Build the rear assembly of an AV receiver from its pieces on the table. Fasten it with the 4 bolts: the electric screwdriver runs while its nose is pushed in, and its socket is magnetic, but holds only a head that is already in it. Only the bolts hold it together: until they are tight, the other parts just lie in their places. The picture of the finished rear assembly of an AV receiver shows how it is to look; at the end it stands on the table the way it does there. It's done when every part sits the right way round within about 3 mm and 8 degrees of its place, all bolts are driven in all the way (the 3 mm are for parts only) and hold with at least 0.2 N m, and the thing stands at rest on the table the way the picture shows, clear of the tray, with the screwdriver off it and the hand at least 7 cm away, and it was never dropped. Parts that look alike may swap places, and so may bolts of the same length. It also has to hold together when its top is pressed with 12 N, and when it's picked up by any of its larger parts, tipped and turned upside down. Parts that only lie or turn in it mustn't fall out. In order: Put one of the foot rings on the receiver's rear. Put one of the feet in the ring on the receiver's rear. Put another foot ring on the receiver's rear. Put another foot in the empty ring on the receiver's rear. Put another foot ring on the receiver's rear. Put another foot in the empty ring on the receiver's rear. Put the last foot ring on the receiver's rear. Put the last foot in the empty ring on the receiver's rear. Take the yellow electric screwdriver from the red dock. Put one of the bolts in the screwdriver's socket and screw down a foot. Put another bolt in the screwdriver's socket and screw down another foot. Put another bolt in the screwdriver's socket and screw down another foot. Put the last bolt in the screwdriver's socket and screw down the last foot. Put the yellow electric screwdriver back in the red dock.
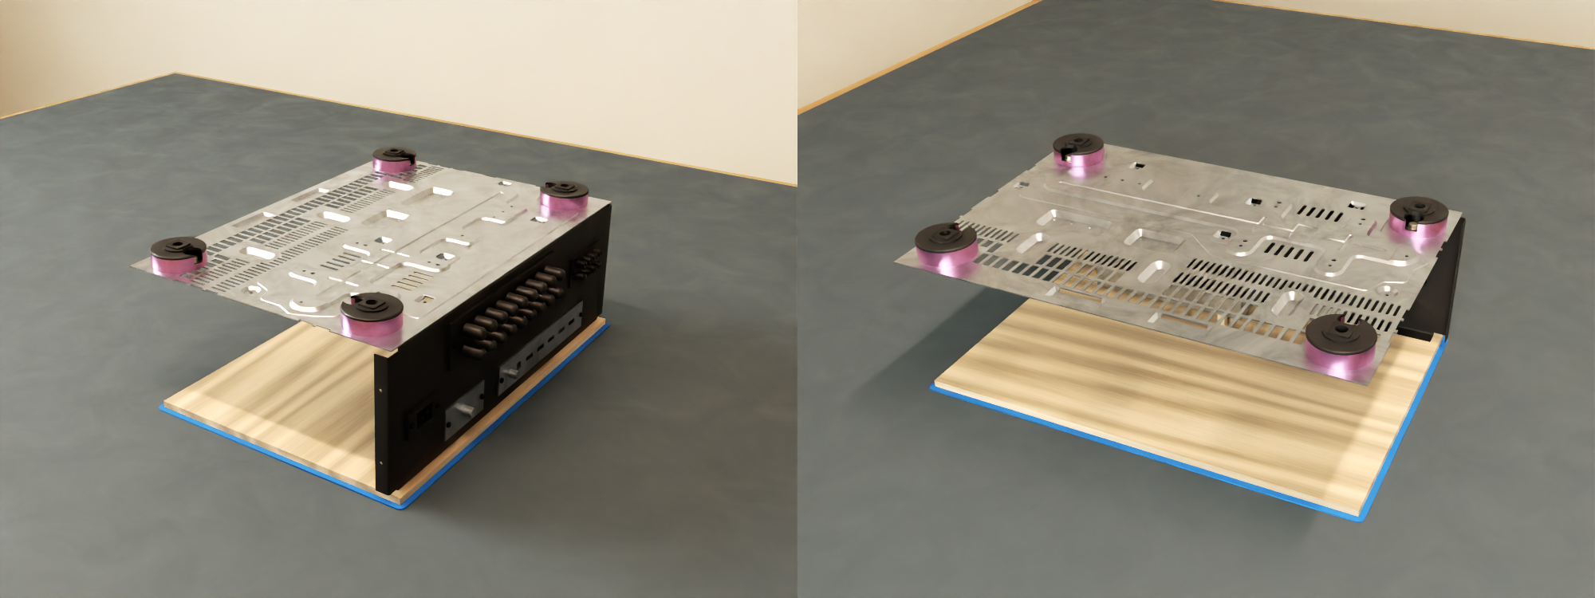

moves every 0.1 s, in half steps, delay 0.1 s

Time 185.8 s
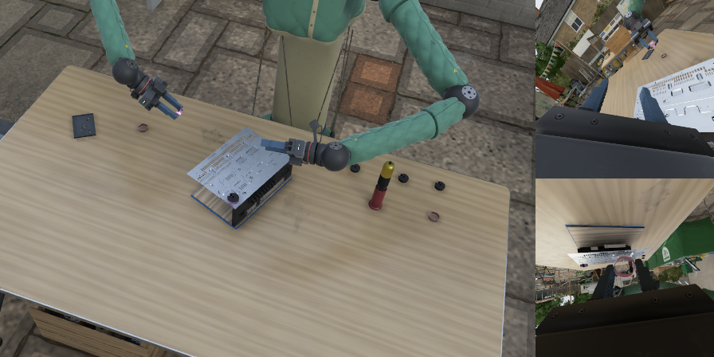C552 R450847589579557476528501596036e370776718 L516821536405510530525583550056e678813584

R578452435513510466500 L461492529
R578450435514508465500 L474496515
R579452433514508465500e526532414
R578454435514508465500
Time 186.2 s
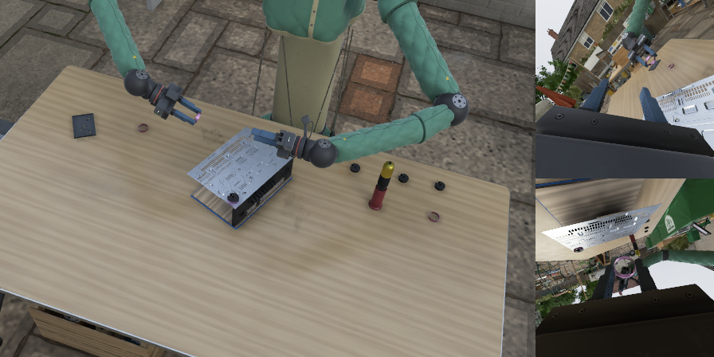C552 R467837574589538474535483592036e373781703 L509819543405500533517586547056e673820584

R578458435515508467500
R578456437515508467500
R578452437514508465500
R574454442513508466500
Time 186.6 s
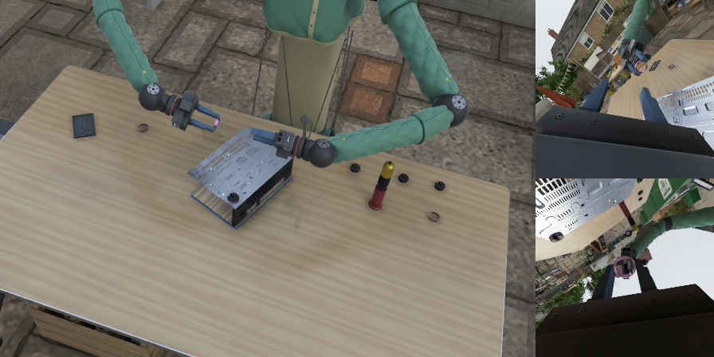C552 R484828559594518472533464587036e379788687 L509819543405500533517586548056e673821584

R575458445512506470500
R564472458508504482500
R550486476503502492500
R530494491
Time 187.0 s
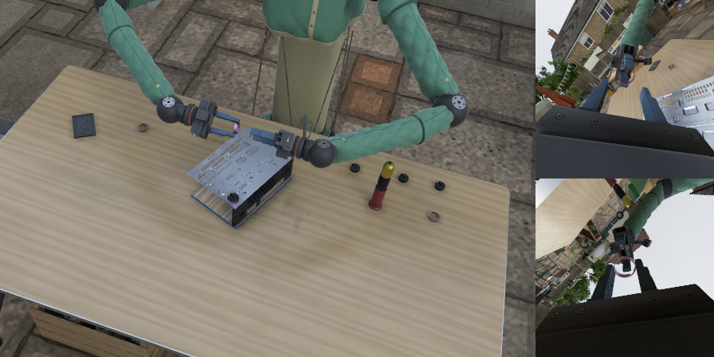C552 R499820547595501469527450582036e386796674 L509819543405500533517586548056e673821584

hold
hold
hold
hold
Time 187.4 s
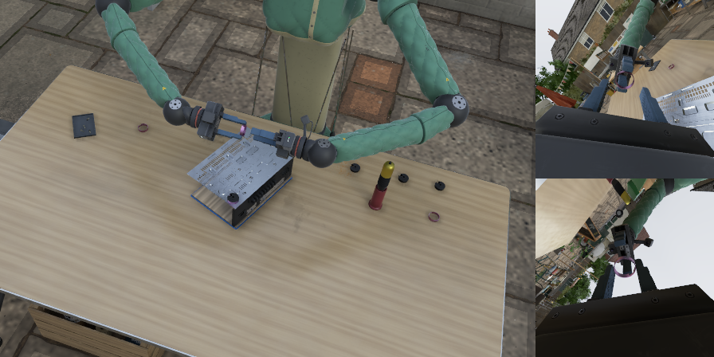C552 R502819546595500468527450582036e388797672 L509819543405500533516586548056e673821584

hold
hold
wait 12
L492496506499498502493
L475496513
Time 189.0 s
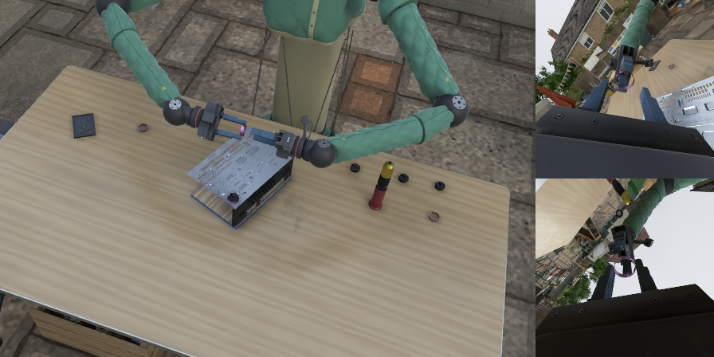C552 R502819546595500469527450582036e388797672 L509819543405500532516586548056e673821584

L465496516499498502500
L465496516
L474498515
hold
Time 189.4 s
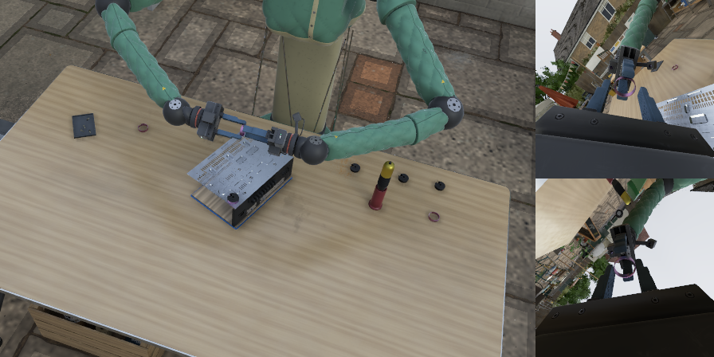C552 R502819546595500469527450582036e388797672 L502819546405499531515587548049e669822583

hold
L502496501497500501484
hold
L501498503500500500500
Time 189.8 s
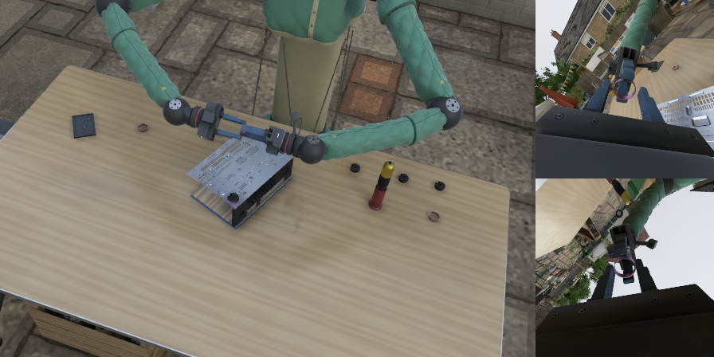C552 R502819546595500469527450582036e388797672 L501819546405499531514587547043e668823583

hold
hold
L501496503500500500496
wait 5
R501498503500502500520
hold
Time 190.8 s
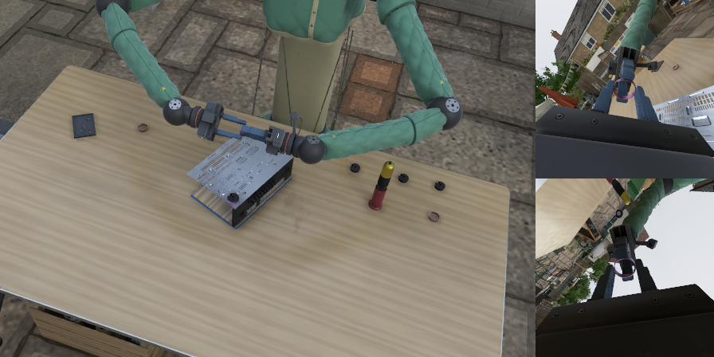C552 R502819546595500469527450582036e388797672 L501819546405499531514587547037e668823583

R501496503500500500500
hold
hold
hold
R490498505 L511498499
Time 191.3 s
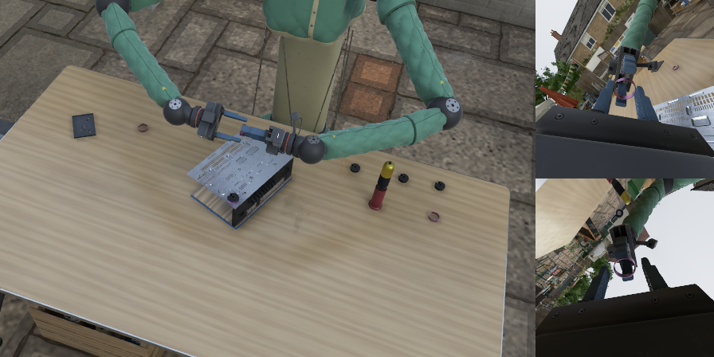C552 R502819546595500468528450582056e388797672 L501819546405499531514587547037e668823583

R472496510 L528500497
R448496518493500502500 L538510500495502490500
R425494528479500508500 L538524513484504472500
R409498533467500512500 L535534522474504458500
